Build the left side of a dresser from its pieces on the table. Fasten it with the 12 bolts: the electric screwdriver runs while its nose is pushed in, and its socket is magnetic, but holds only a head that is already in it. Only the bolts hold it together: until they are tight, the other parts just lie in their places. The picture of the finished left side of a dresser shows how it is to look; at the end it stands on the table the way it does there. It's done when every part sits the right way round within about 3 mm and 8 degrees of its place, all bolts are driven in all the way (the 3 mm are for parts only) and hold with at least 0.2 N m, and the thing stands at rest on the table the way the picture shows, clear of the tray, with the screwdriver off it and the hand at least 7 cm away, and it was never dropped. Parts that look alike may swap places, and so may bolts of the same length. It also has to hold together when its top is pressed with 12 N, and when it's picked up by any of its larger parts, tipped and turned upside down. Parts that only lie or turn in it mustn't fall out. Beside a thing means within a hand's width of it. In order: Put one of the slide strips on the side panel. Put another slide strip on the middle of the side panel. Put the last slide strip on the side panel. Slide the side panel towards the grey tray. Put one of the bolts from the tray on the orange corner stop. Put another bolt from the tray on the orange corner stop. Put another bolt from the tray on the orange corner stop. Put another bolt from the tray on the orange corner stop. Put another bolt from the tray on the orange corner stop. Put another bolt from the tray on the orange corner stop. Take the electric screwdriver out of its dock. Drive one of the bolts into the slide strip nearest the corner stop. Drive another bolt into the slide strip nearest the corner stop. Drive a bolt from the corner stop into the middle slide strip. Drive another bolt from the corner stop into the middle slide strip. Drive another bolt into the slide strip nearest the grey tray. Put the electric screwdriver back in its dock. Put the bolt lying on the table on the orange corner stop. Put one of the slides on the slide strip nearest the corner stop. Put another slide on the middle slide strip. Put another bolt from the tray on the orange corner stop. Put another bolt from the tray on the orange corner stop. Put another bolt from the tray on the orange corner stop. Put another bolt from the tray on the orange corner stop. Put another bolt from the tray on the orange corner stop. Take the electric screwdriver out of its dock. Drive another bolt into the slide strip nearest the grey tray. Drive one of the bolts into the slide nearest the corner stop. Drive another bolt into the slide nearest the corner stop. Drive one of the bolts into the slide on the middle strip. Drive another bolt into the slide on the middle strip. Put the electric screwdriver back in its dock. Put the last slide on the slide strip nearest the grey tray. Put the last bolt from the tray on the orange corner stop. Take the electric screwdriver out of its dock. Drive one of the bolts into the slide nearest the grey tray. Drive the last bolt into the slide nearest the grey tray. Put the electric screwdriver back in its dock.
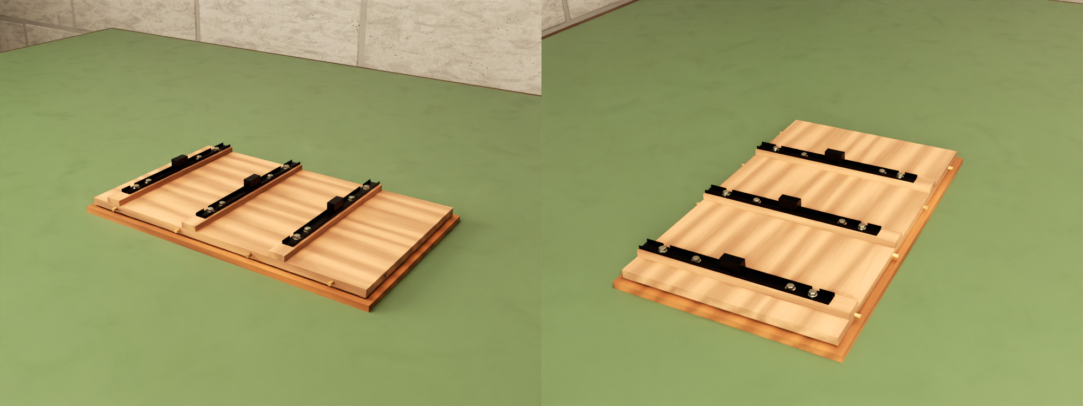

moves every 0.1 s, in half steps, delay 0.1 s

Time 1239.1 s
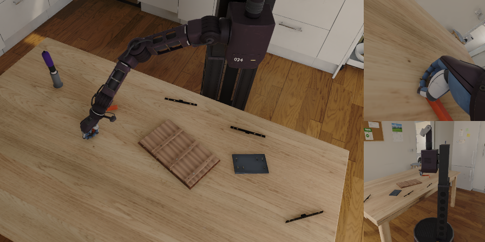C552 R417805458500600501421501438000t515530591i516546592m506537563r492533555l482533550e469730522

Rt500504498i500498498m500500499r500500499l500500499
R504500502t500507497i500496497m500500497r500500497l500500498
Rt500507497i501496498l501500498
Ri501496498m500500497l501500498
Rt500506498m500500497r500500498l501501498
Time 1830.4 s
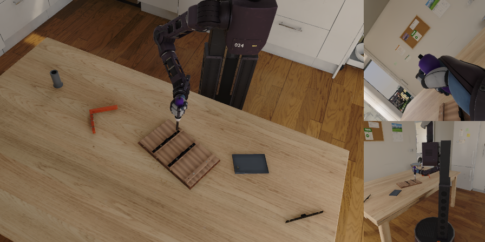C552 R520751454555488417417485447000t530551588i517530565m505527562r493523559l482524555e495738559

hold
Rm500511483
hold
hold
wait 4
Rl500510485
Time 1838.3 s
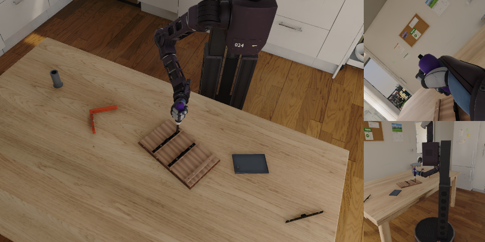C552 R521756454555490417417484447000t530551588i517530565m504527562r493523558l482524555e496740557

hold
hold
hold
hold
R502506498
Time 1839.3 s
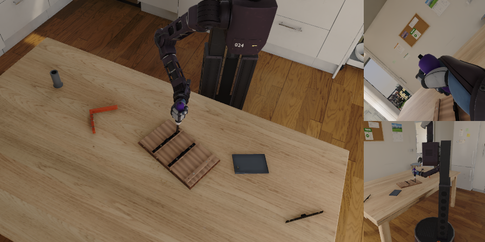C552 R521757454555490417417484447000t530551588i516530565m504527562r493523558l482524555e496740557

R502506498i501508478
hold
hold
hold
Rm500512484
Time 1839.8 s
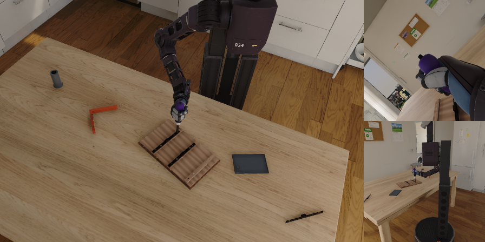C552 R521757454555490417417484447000t530551588i516530565m504527562r493523558l482524555e496740557

R502506498l501510486
Ri502508478
hold
hold
hold
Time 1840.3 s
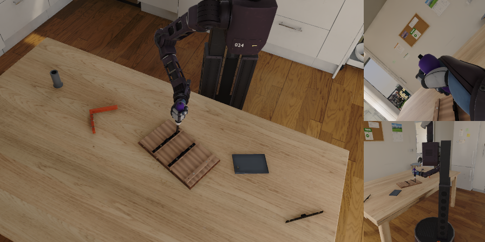C552 R521757454555490417417484447000t530551588i517530565m505527562r493523558l482524555e496740557

Re558528528
hold
hold
Ri501508478
hold
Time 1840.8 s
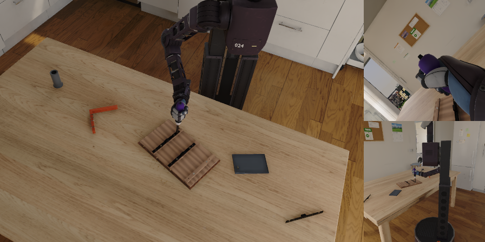C552 R521757454556490418417484446000t530551588i517530565m505527562r493523558l482524555e503743560

hold
hold
R502504498
hold
Rl500510486
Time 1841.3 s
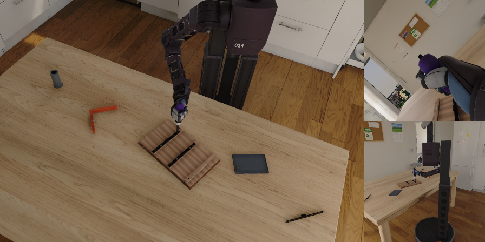C552 R521757454555490417417484447000t530551588i517530565m505527562r493523558l482524555e503743560

hold
hold
R502502498
R502498498
R502494498i500508478m501512484
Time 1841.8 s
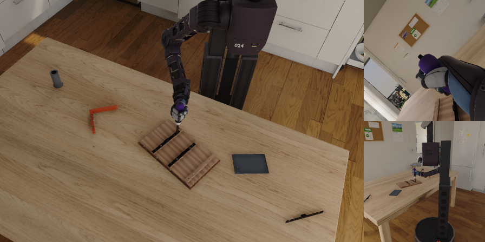C552 R521757454555490417417485447000t530551588i517530565m505527562r493523558l482524555e503743561

R502494498r499511485
R502492498l501510485
hold
hold
Ri501508478
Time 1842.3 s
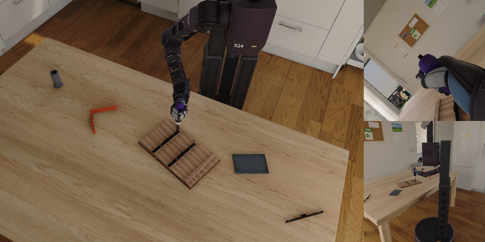C552 R521756454555489417417485447000t530551588i516530565m505527562r493523558l482524555e503743561

Rm500511484
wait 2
R502500498
R502504498m500511484
R502508496i502508478
R502510496
R502514498
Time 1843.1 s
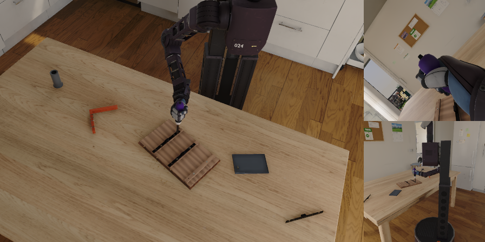C552 R521756454555489417417485447000t530551588i517530565m505527562r493523558l482524555e503743561

Rm499512484
hold
R502506498i501508478
hold
hold
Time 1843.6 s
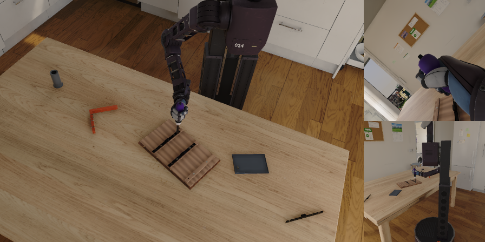C552 R521757454555489417417485447000t530551588i517530565m504527562r493523558l482524555e503743560

R500508498
hold
hold
hold
hold
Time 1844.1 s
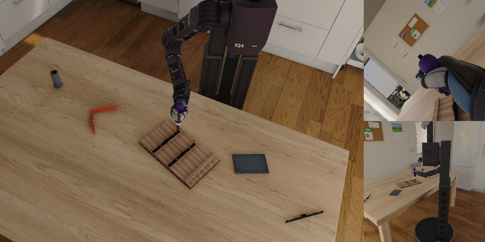C552 R521757454555489417417485447000t530551587i517530565m504527562r493523558l482524555e503743560

Rm500512484
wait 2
Ri500508478
hold
R502508498
hold
Rt499510494
hold
Ri501508478
